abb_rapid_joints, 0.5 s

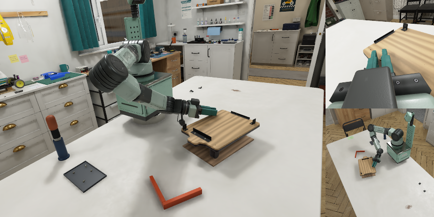R joints 65 88 36 138 -58 -49 -55, 388 29 107, 77 60 -23, 61 -79 0, 13. Camera 717 -763 517, -57 71 -41, 80 59 -8
MoveAbsJ [64.9,87.6,35.9,138.3,-57.7,-48.9,-55.3], vmax, fine, tool0;
g_MoveTo 13.0;

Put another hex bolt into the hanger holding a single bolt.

MoveAbsJ [64.8,88.2,35.6,137.8,-58.1,-48.9,-55.3], vmax, fine, tool0;
g_MoveTo 0.0;
